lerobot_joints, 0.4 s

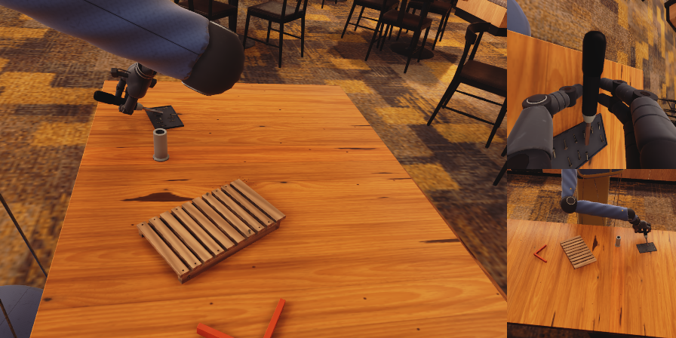R joints 64 17 -97 96 -46 -1 84, 564 252 75, -24 59 -77, 32 80 51, 23, tips 0 -24 176, 15 21 177, -15 21 178. Torso joints 855. Base. Camera 275 -962 708, 46 67 -58, 86 -50 10
{"j1.pos": 63.8, "j2.pos": 17.1, "j3.pos": -97.2, "j4.pos": 95.6, "j5.pos": -45.7, "j6.pos": -1.4, "j7.pos": 83.8, "grip.pos": 15, "thumb_x.pos": 0.0, "thumb_y.pos": -24.4, "thumb_z.pos": 176.1, "index_x.pos": 15.2, "index_y.pos": 21.3, "index_z.pos": 177.3, "middle_x.pos": -15.2, "middle_y.pos": 20.9, "middle_z.pos": 178.0, "t1.pos": 855.1, "forward.pos": 0.0, "left.pos": 0.0, "turn_left.pos": 0.0}

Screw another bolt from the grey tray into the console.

{"j1.pos": 65.4, "j2.pos": 16.9, "j3.pos": -98.1, "j4.pos": 94.4, "j5.pos": -46.7, "j6.pos": 1.6, "j7.pos": 81.6, "grip.pos": 5, "thumb_x.pos": 0.0, "thumb_y.pos": -2.9, "thumb_z.pos": 167.4, "index_x.pos": 15.2, "index_y.pos": 5.3, "index_z.pos": 171.1, "middle_x.pos": -15.2, "middle_y.pos": 3.0, "middle_z.pos": 171.1, "t1.pos": 855.2, "forward.pos": 0.0, "left.pos": 0.0, "turn_left.pos": 0.0}
